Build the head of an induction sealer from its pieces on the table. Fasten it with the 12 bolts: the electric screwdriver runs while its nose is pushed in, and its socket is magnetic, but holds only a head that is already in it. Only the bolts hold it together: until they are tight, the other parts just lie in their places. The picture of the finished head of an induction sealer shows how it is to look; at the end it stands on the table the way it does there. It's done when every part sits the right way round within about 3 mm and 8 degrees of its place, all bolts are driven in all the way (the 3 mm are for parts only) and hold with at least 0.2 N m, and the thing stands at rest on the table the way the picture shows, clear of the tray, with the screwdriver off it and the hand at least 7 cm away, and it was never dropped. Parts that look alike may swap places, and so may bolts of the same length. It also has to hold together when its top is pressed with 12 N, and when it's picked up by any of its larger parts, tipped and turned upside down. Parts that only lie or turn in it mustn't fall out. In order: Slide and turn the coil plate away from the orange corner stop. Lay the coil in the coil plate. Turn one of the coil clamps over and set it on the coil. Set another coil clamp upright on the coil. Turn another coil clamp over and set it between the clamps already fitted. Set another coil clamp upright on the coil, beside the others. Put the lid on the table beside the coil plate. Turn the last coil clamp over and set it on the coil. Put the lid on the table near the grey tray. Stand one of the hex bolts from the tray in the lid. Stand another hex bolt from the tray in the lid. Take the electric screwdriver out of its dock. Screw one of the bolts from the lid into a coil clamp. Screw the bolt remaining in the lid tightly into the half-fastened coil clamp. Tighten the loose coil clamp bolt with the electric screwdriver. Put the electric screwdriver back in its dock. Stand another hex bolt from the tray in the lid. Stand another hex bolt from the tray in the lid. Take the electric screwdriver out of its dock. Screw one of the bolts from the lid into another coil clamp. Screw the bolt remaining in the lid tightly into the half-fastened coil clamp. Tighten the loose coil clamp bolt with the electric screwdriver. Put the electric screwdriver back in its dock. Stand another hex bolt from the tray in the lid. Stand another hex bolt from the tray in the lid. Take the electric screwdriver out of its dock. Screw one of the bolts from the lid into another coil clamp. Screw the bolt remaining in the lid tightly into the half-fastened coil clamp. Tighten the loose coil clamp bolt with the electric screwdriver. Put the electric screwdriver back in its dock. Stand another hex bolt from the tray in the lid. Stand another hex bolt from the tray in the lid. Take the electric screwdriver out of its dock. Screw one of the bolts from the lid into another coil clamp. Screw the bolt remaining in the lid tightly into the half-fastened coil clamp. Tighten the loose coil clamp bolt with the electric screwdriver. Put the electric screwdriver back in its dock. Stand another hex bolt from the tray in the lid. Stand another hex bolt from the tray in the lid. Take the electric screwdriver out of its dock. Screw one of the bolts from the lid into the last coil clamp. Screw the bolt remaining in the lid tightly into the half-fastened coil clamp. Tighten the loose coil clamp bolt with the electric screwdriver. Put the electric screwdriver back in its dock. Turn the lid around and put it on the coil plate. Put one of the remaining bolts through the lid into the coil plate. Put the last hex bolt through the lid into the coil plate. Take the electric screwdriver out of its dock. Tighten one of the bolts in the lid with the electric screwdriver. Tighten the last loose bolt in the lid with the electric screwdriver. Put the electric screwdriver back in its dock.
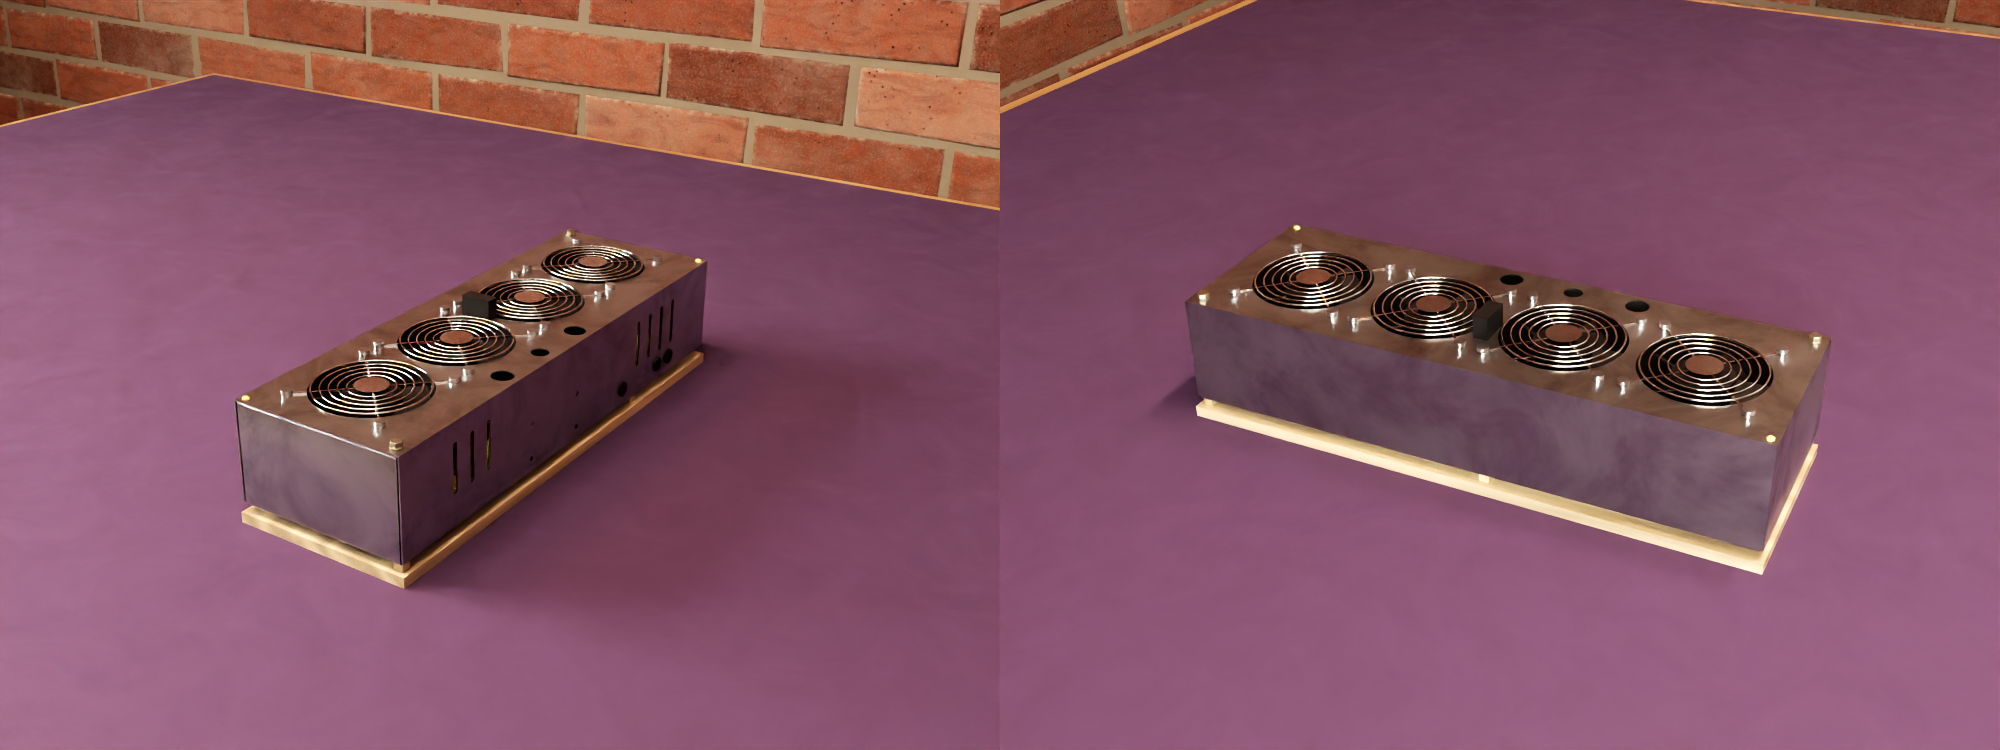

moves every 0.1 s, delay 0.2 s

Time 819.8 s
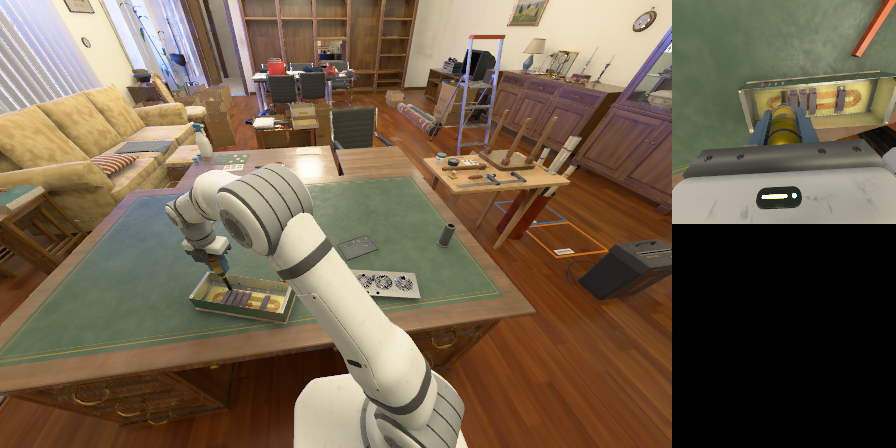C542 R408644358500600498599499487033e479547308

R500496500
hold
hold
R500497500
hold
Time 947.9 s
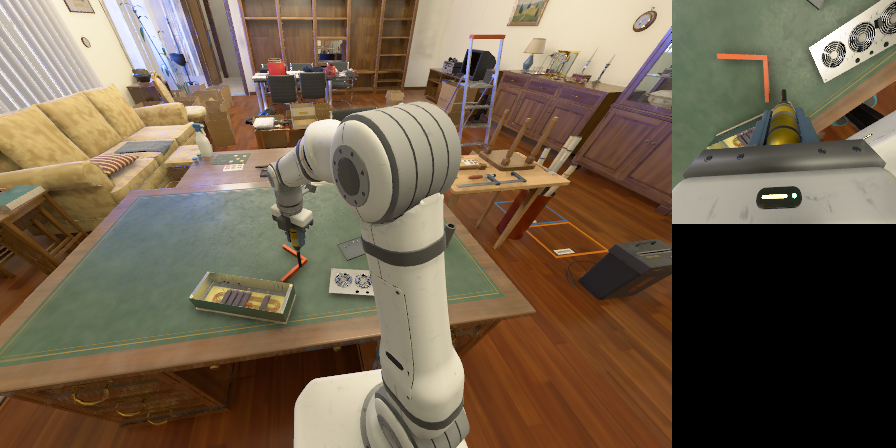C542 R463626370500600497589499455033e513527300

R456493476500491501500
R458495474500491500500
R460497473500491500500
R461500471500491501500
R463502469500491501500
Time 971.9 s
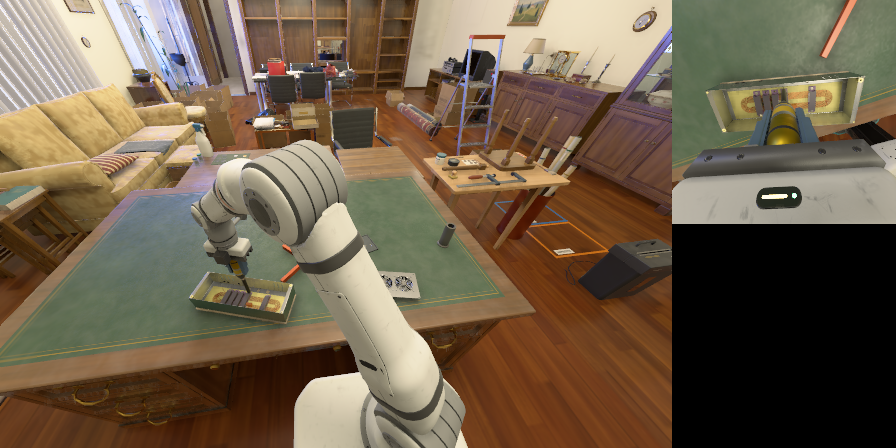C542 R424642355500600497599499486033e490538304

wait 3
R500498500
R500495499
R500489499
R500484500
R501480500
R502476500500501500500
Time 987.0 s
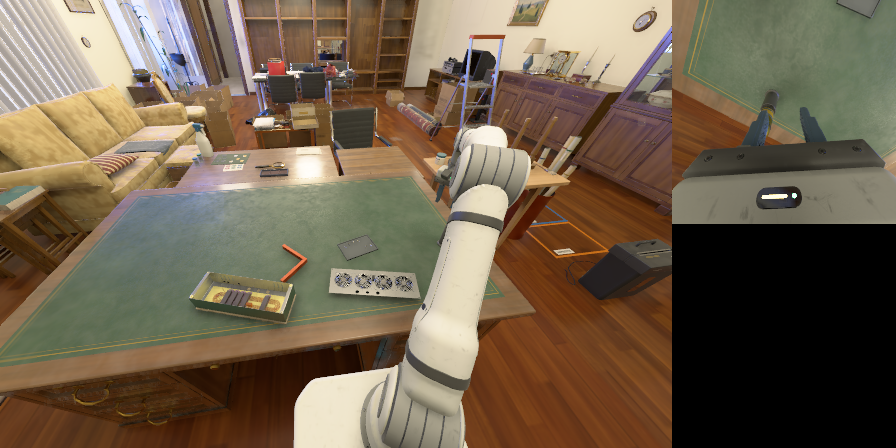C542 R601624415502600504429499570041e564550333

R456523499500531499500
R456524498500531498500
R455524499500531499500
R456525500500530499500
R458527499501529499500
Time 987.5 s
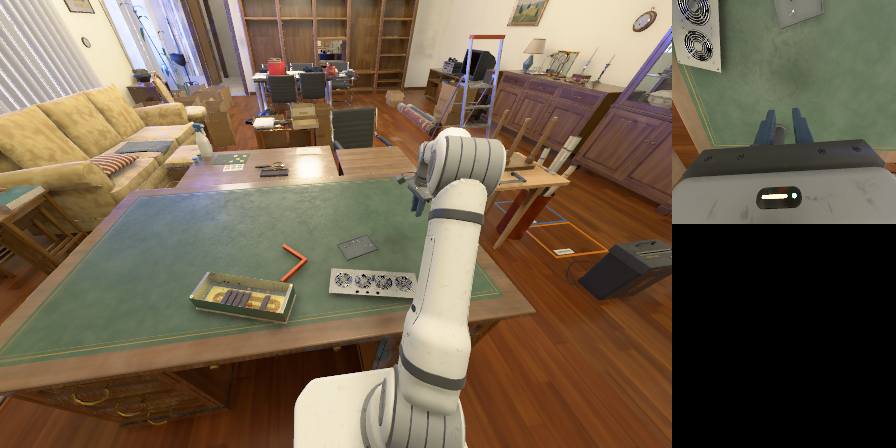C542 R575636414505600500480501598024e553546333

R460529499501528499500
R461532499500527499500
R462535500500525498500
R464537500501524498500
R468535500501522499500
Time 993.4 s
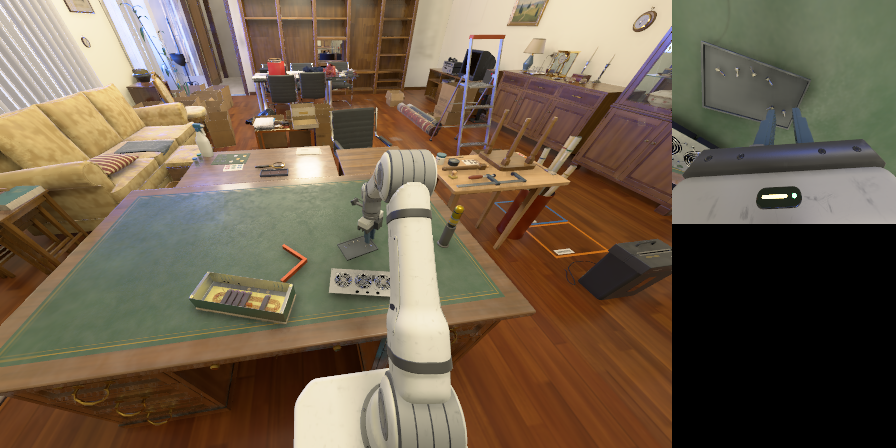C542 R535671414508600495564498577024e535556345

R501503499500500500497
R501505499
R500507499500500500497
R500508499
R500508499500500500497
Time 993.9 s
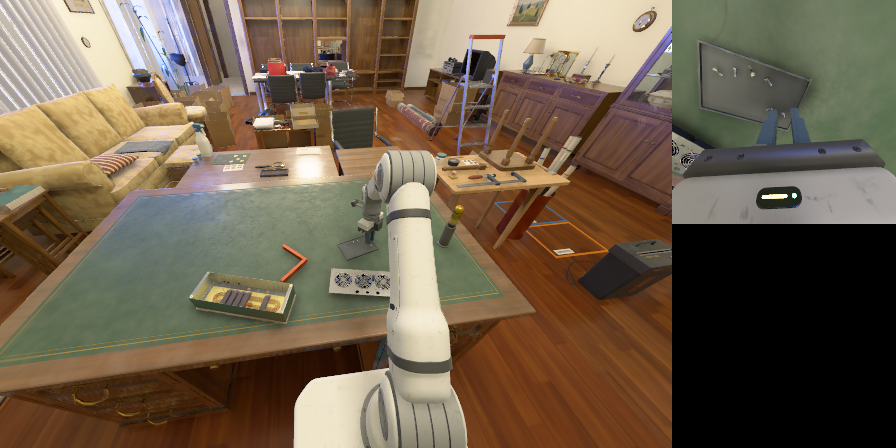C542 R535673414508600495564498577015e535557346

R500508499
R500506500
R500504500
R500502500
hold
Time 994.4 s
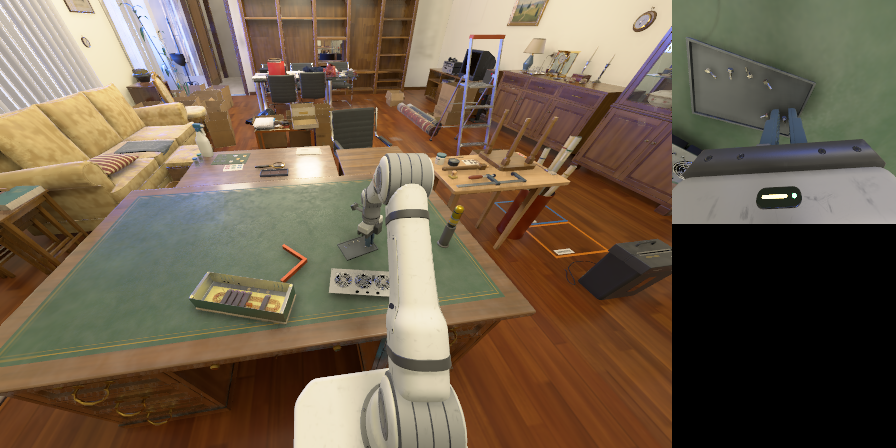C542 R535677413508600495564499577012e535559347

R500501500500500500497
hold
hold
R500501500500500500497
hold
hold
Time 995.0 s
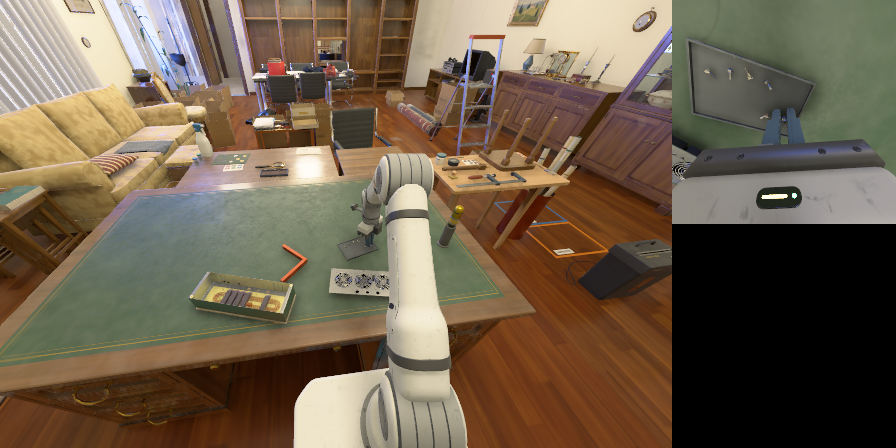C542 R535677413508600495564499577007e535559348

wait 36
R501498500
R501494498499500501500
R501489492499498503500
R501485485499496506500
R503483476498494510500
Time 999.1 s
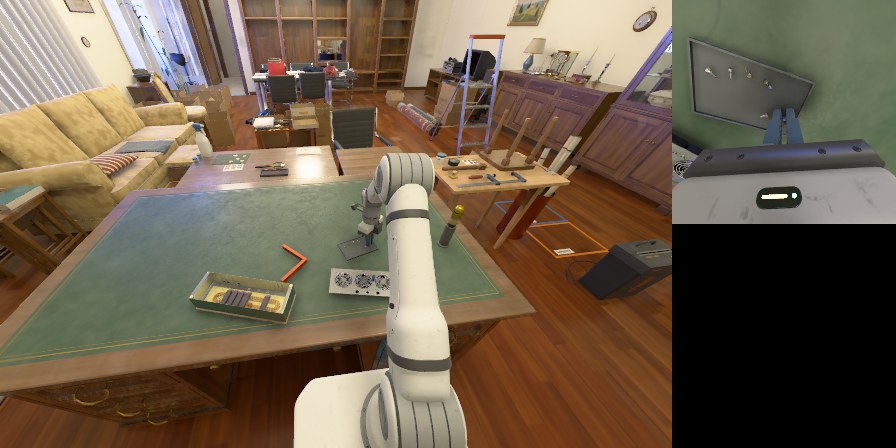C542 R535675412507600494564500577007e535557346

R505484469498491514500
R510486464498489517500
R514488462498488520500
R517492464499487522500
R520494467501486523500
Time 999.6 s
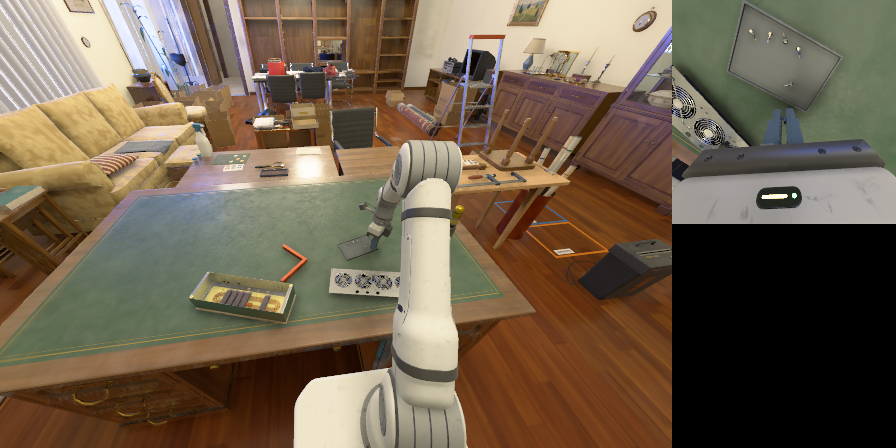C542 R539667399488599492552513585007e542549338

R525495470503486525500
R529495472504486527500
R532496475506486528500
R535496478507487529500
R538496482508488529500
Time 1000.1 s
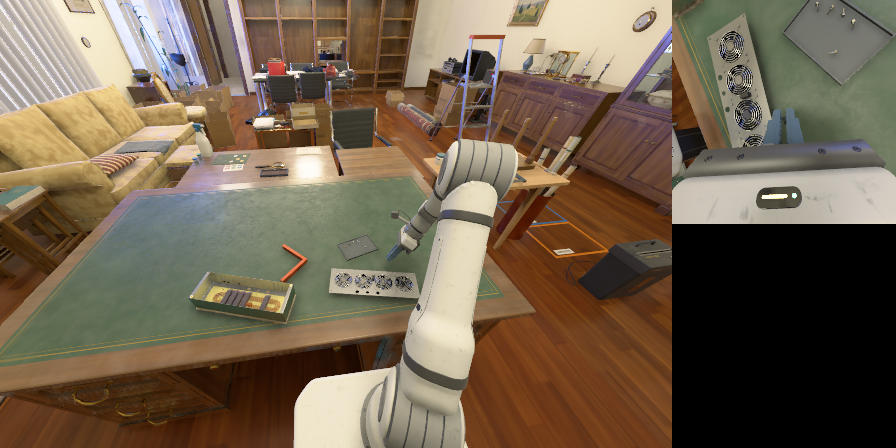C542 R554664380445583487515526595007e566551334

R541498487509489528500
R541501492510491526500
R540504496509494523500
R535506499507495518500
R528506502506496514500
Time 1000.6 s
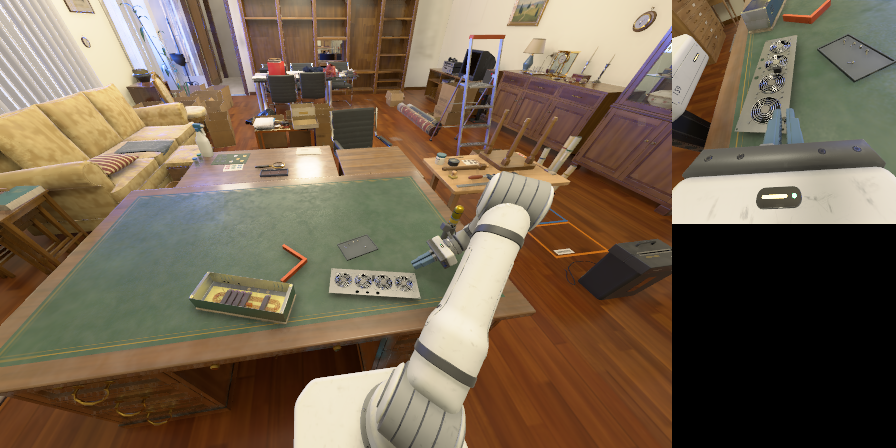C542 R578664373414548484487508599007e590572336

R519504503504498509500
R512503502502499505500
hold
hold
R500500500500500500500
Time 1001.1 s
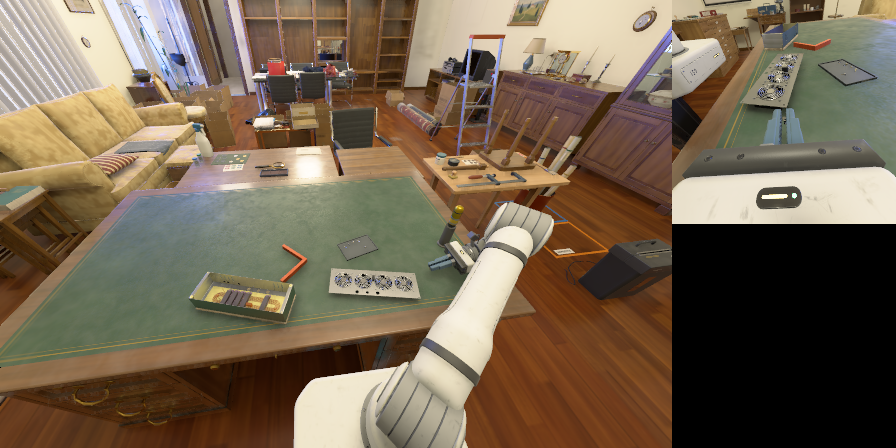C542 R589666374407533483482497598007e598584338

R500500500
hold
hold
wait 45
R497500499
R493500499
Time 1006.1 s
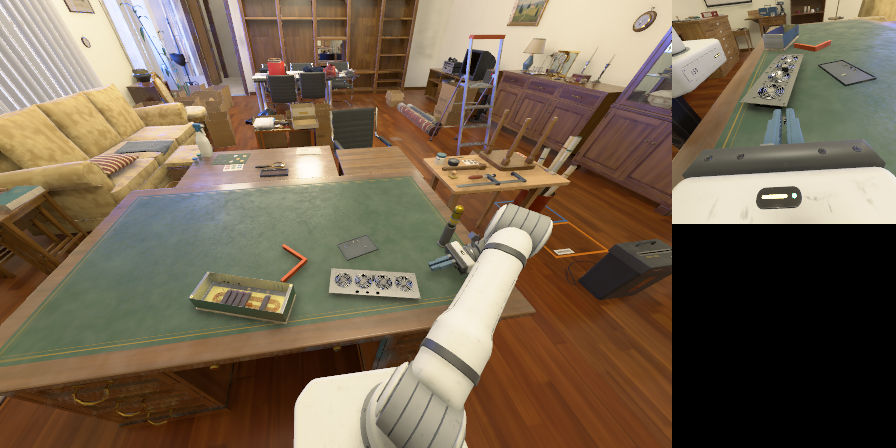C542 R590666374407532483481497598007e598585338

R487501497
R481503495
R478503494
R477502495
R480502496
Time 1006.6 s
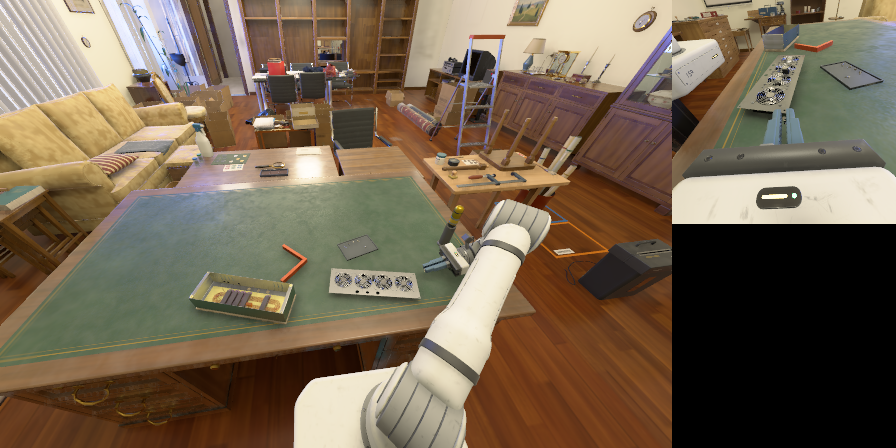C542 R583667372407532483481497598007e596582338

R485503496
R491503497
R495502499
R498501500
hold
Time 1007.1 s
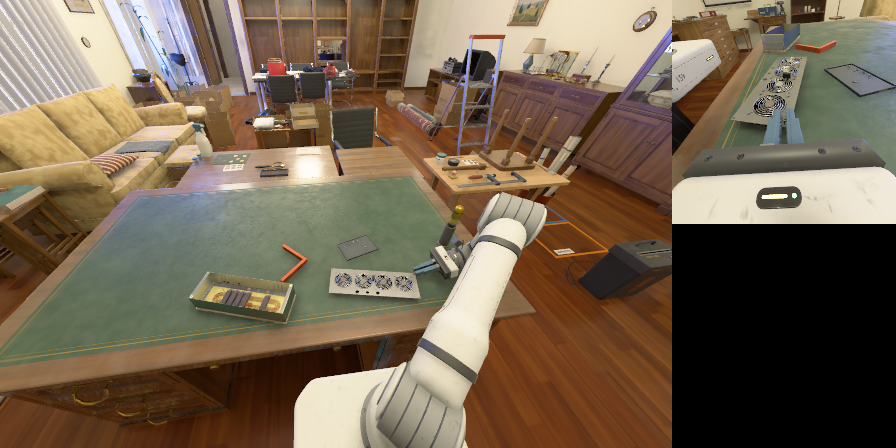C542 R575669370407532483481497598007e592578339

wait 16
R499501500
hold
R500501500
R500501500
R500501500
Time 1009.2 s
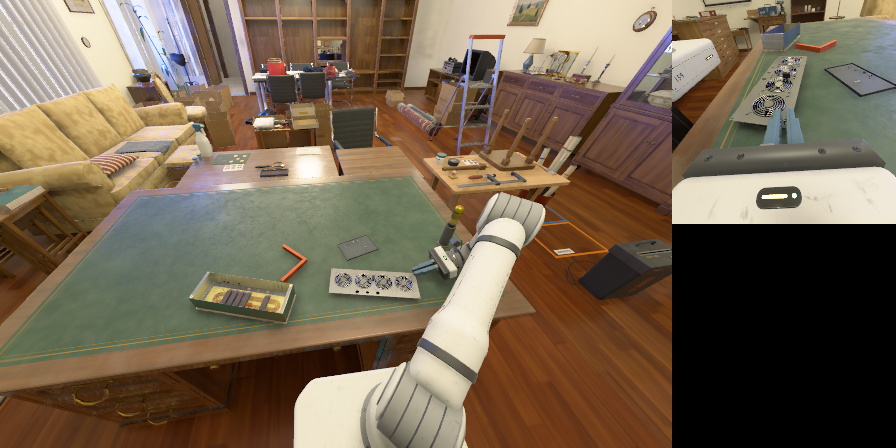C542 R574670370407532483481497598007e592579340

R500501500
R500501500
R500502500
hold
R500501500
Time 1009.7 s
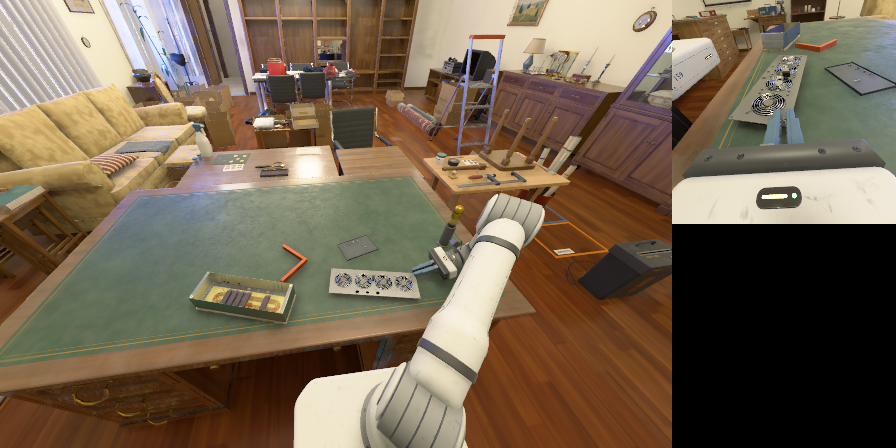C542 R574670370407532483481497598007e592579340

R500501500
hold
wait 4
R500500500500500500507
hold
hold
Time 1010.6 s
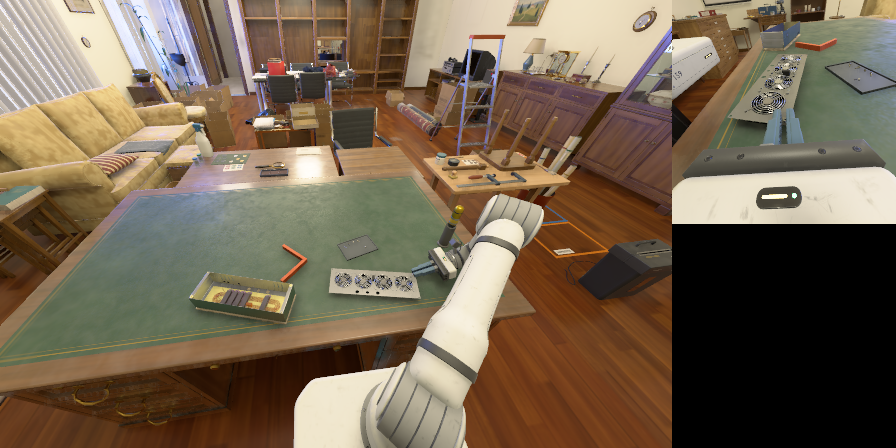C542 R574671371407532483481497598007e592580340

hold
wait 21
R501499500
R502497500
R502494500502499500500
R499491499506496500500
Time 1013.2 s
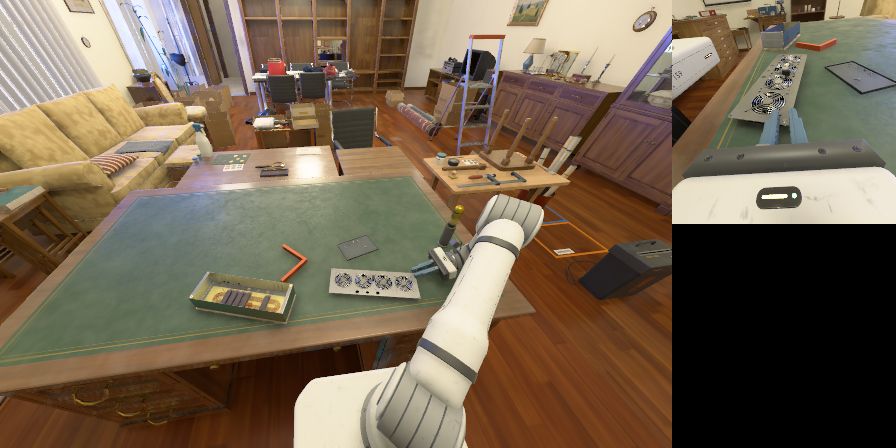C542 R575671371407532483481497598014e592580340

R494489498511492499500
R487490497516488498500
R482491496520485498510
R479494496523482499500
R479496497525480499500
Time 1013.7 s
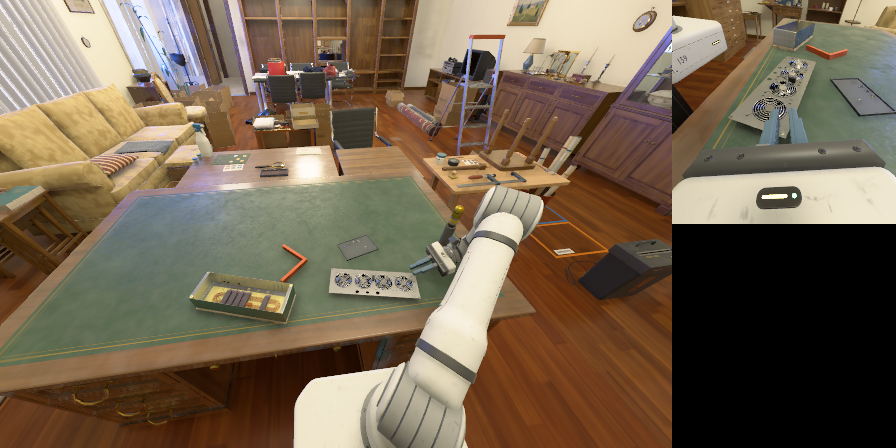C542 R570666370411539476465475590014e586572340

R480497499525480500500
R482497501524479500500
R485498502524478500500
R486499504524478501500
R487499505523478502500
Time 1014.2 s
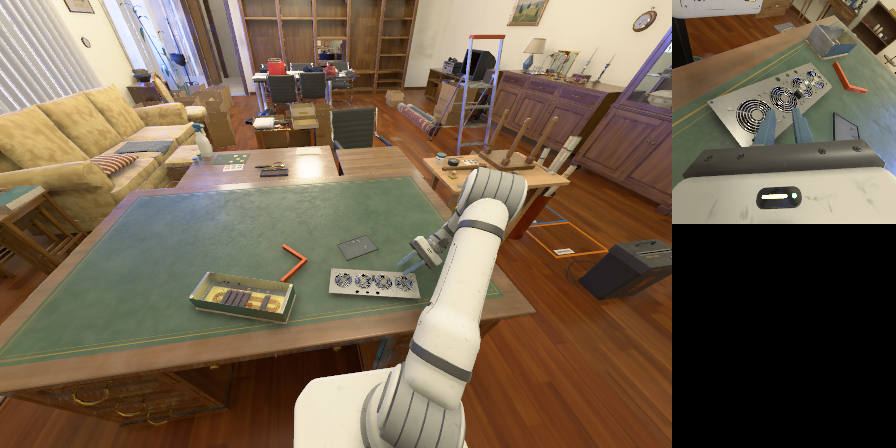C542 R561665371423554465436441550024e574563341

R487500506522477502500
R488500507522476502500
R489500508521476502500
R490500509520476503500
R489501509520475503500
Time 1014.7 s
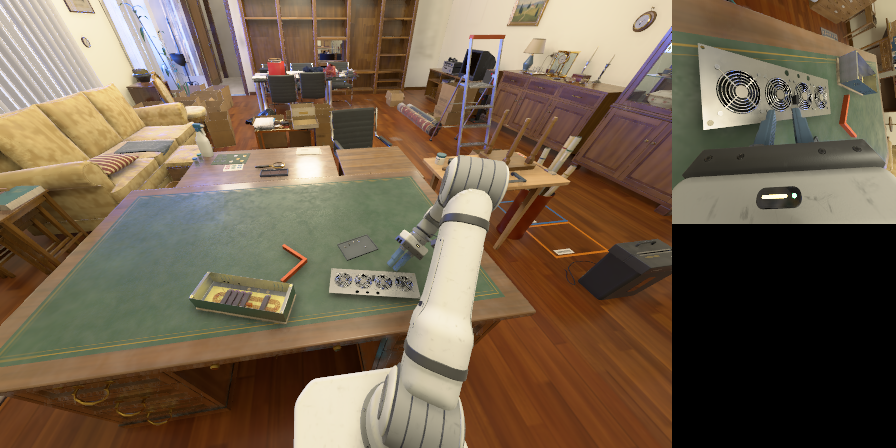C542 R554666375436566460429429498024e565558341

R489501510519474503500
R490501510518474503500
R490501510518474504500
R490501510517473504500
R490501511517473503500
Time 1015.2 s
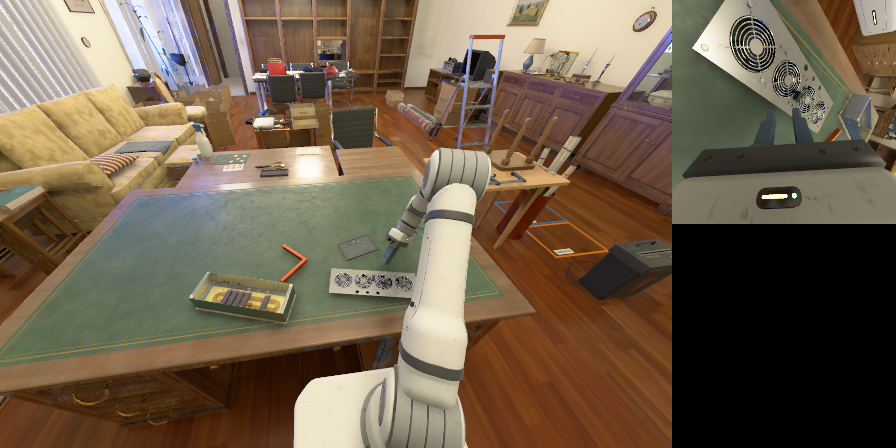C542 R548666382452577459449437442024e556554341

R491501512516473503500
R491501512515472504500
R490501513514471504500
R491502514514471503500
R491502514514471503500
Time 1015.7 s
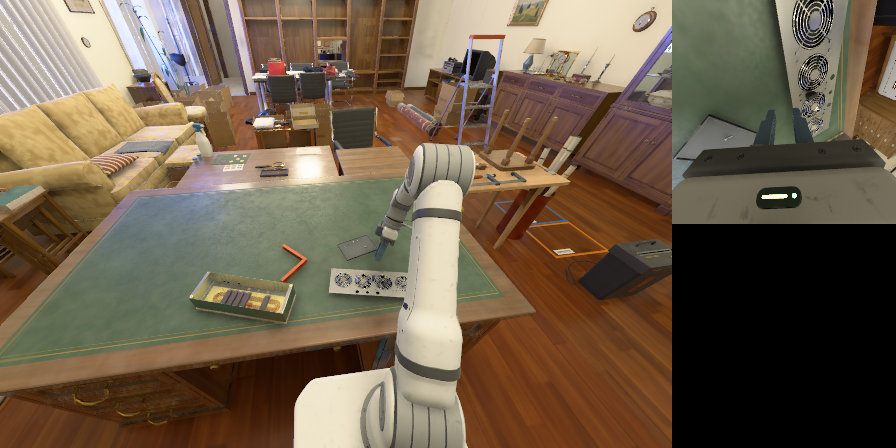C542 R541666390467586462493458410024e547552340

R492502515513471503500
R493503516512471503500
R493504517512471502500
R495504518512470502500
R496504519511470502500
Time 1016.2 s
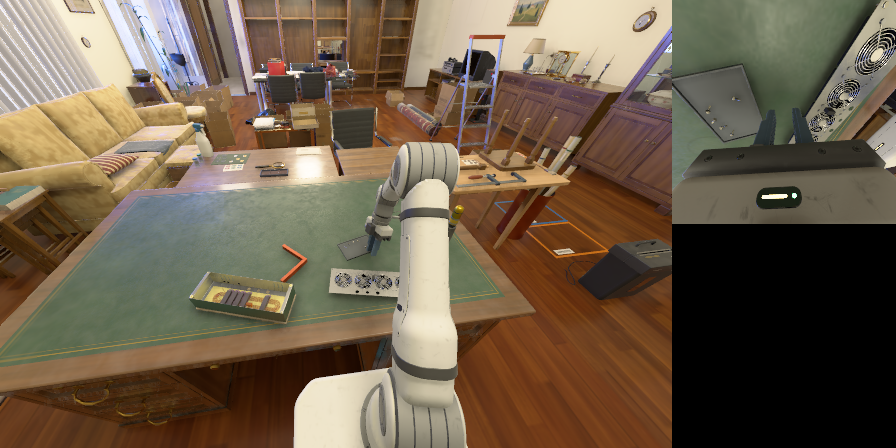C542 R534667398482594471550483415024e540551340

R497505521511470501500
R497506523510470500500
R499506524510471500500
R501506523509474500500
R500505519507479499500
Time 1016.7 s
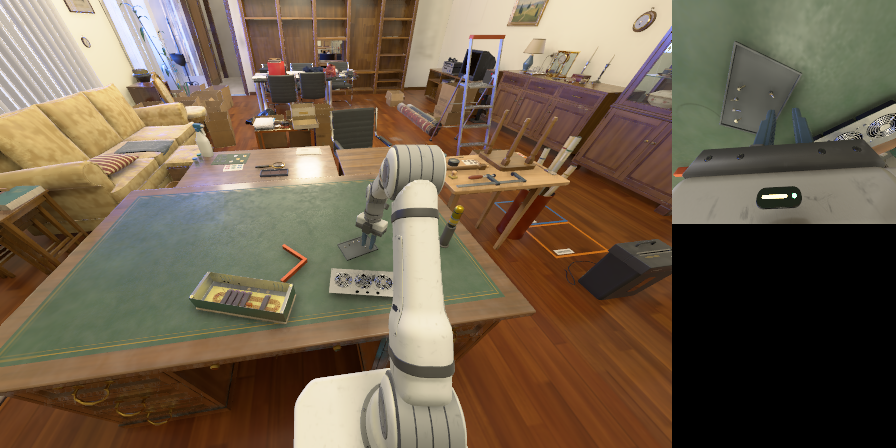C542 R531669409494598484589498454024e536554343

R500504514505485499500
R500502509503491500500
R501500504
hold
hold
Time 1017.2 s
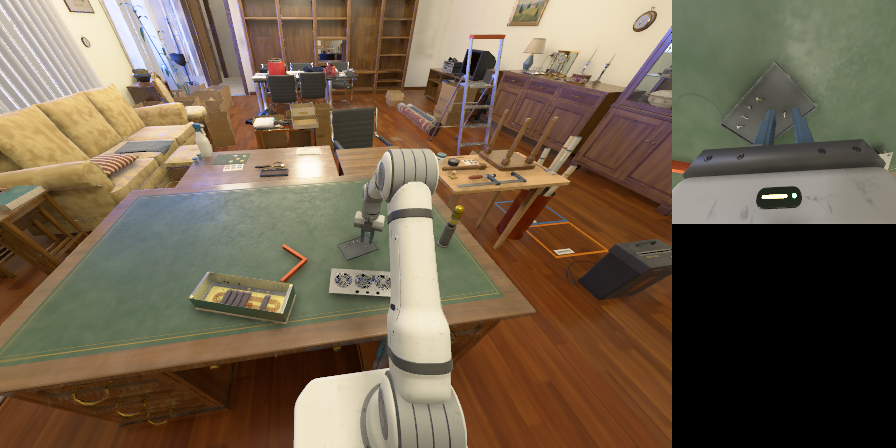C542 R530671415498600490597500477024e535556345

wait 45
R500500500500500500497
R500501499500501500500
R500502499500503500500
R500504498500505500497
R500506497500507500497
R500507497500508499500
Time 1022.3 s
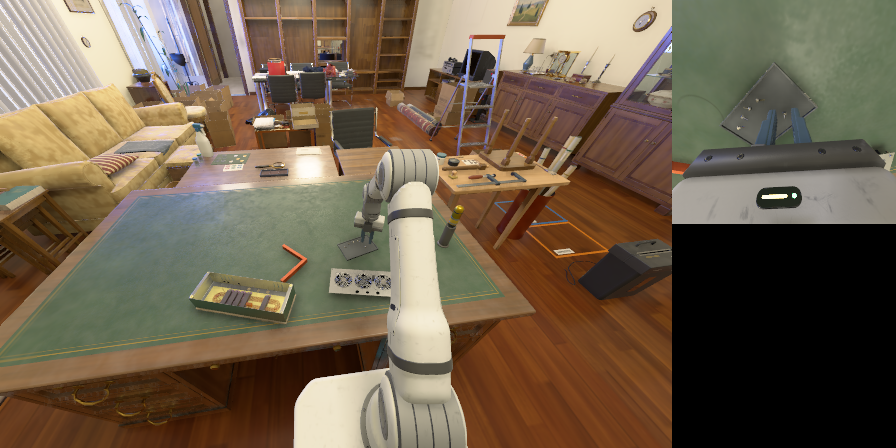C542 R531671415498600491596500474020e535556345

R500507497500507499497
R500508499500504500500
R500508500500502500497
R501507500500501500500
R500504500
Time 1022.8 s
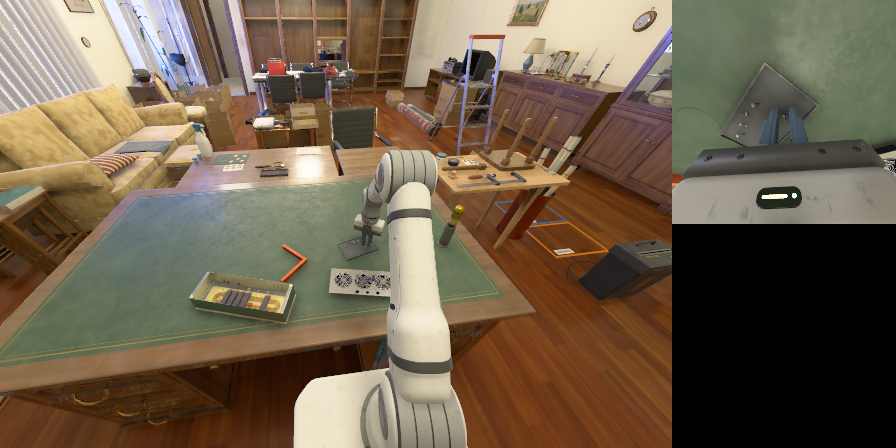C542 R531675414497600491593499464015e535557346

hold
R500501500500500500497
R500501500500500500507
R499500500500500501497
hold
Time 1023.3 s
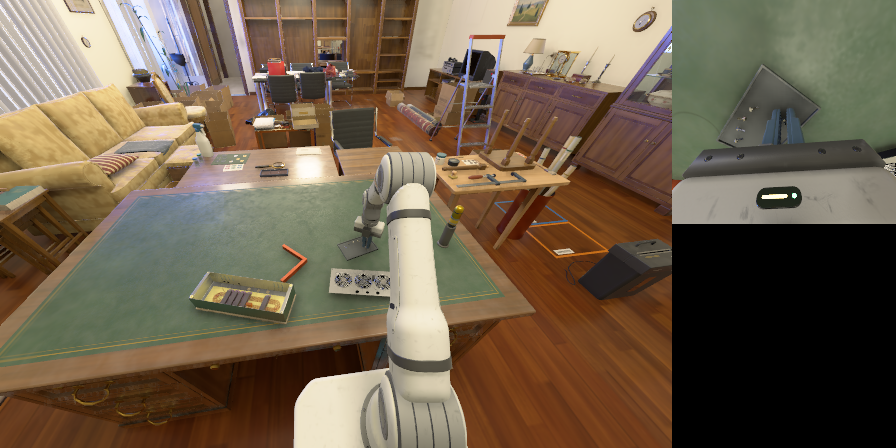C542 R531677414497600491593499463007e535558347

R500501500500500500497
hold
hold
hold
hold
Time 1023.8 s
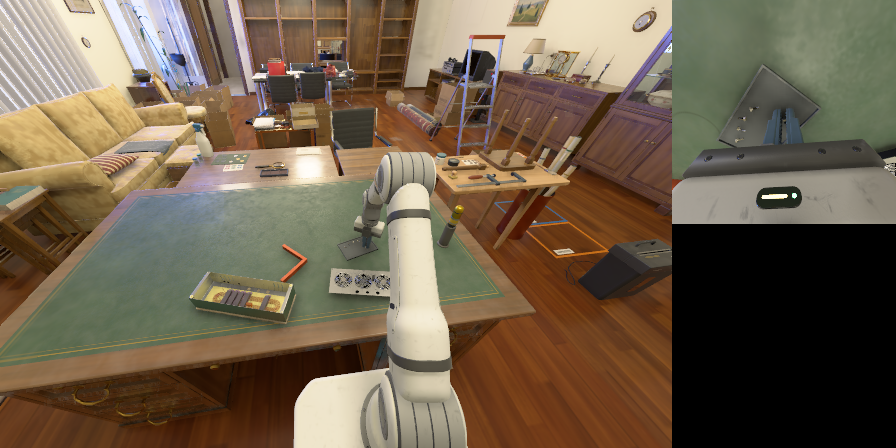C542 R531677414497600491593499463006e535558347

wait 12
R500500500
R500498500
R500495499
R499491499499503500500
R499490498498508501500
R497491497497514501500
R496492495495519501500
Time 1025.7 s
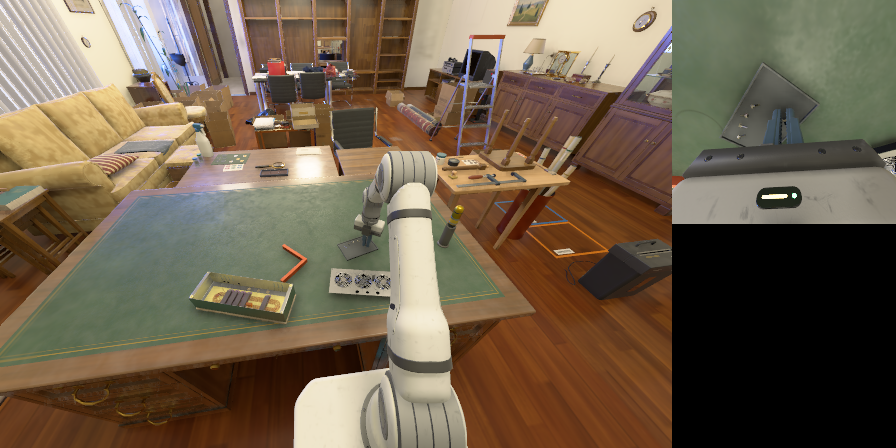C542 R530674414496599490591499458007e535557346

R494495494493524501500
R494498494492527501500
R494499493491529501500
R493500492490529500500
R493500493490529500500
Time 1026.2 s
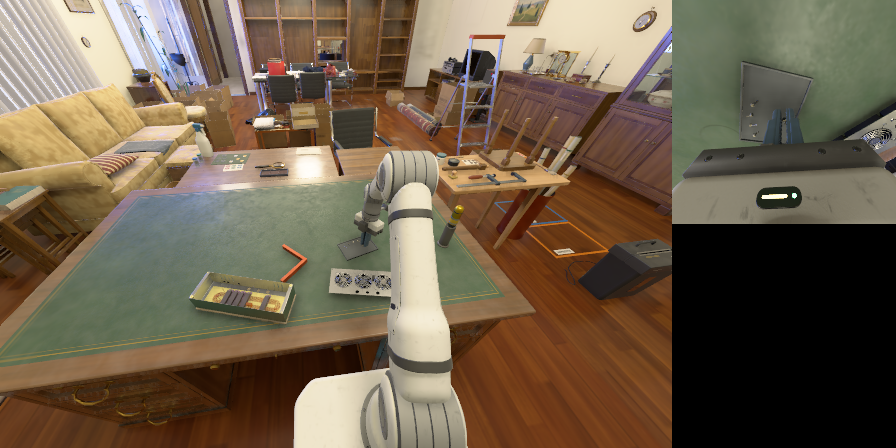C542 R529672412487597480563493423007e536558346

R493499494489529500500
R493498493488529499500
R493499493488528498500
R493498493487528498500
R493498492486528498500
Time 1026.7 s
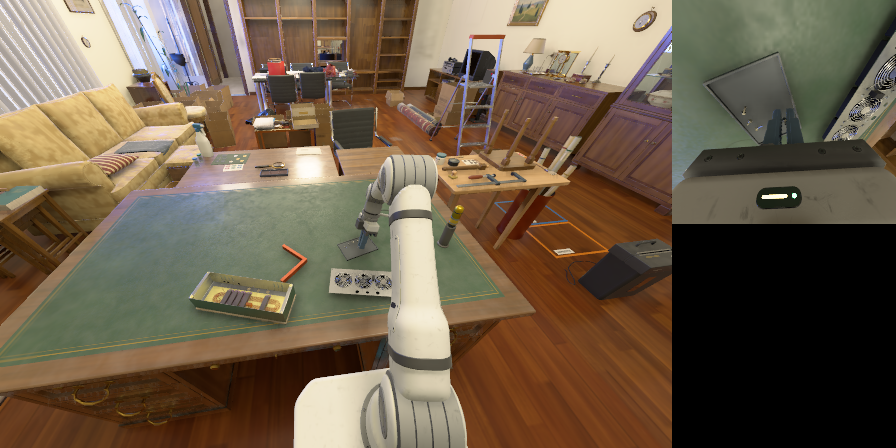C542 R526672409475592471514473405007e537561349

R493498492485527498500
R493499493485526497500
R493498493484526496500
R493498493483526496500
R493498493483525496500
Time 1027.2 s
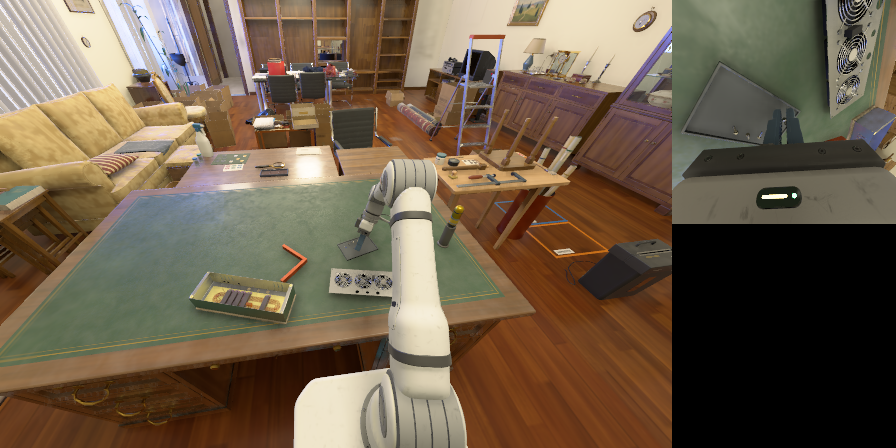C542 R525672405464585462470451418007e539564351

R493498493482524495500
R493498492481524495500
R493498493480523495500
R493498493479522494500
R492498493479521494500
